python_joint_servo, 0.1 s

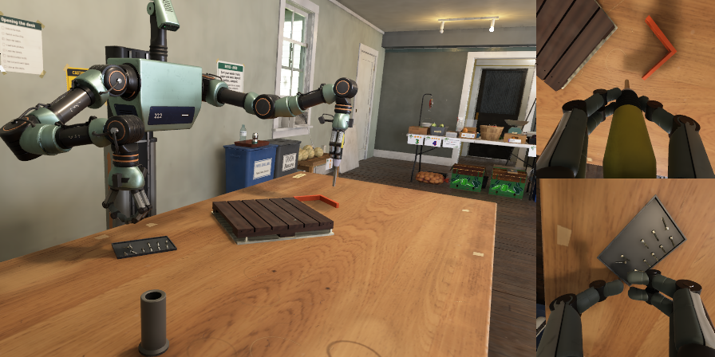R joints 1 59 111 61 -101 -1, 410 -440 837, 0 0 -100, 94 34 0, 4, tips 0 -11 129, 12 10 131, -12 10 131. L joints 74 2 37 3 -112 -83, 689 255 977, -3 -4 -100, -14 99 -4, 23, tips 0 25 145, 12 -14 146, -12 -17 146. Torso joints 641. Base. Camera 1176 -1045 1168, -50 84 -21, 85 52 5
right.servo_j([0.013, 1.029, 1.938, 1.062, -1.770, -0.025])
right.gripper.move(0.004)
right.move_thumb(0.000, -0.011, 0.129)
right.move_index(0.012, 0.010, 0.131)
right.move_middle(-0.012, 0.010, 0.131)
left.servo_j([1.291, 0.043, 0.638, 0.050, -1.957, -1.453])
left.gripper.move(0.023)
left.move_thumb(0.000, 0.025, 0.145)
left.move_index(0.012, -0.014, 0.146)
left.move_middle(-0.012, -0.017, 0.146)
torso.move(0.641)
base.move(0.000, 0.000, 0.000)

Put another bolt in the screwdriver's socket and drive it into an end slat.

right.servo_j([0.001, 1.047, 1.941, 1.077, -1.752, -0.020])
right.gripper.move(0.005)
right.move_middle(-0.012, 0.011, 0.131)
left.servo_j([1.282, 0.041, 0.666, 0.048, -1.973, -1.451])
left.gripper.move(0.008)
left.move_thumb(0.000, 0.002, 0.137)
left.move_index(0.012, 0.002, 0.139)
left.move_middle(-0.012, 0.000, 0.139)
base.move(-0.006, -0.001, -0.040)
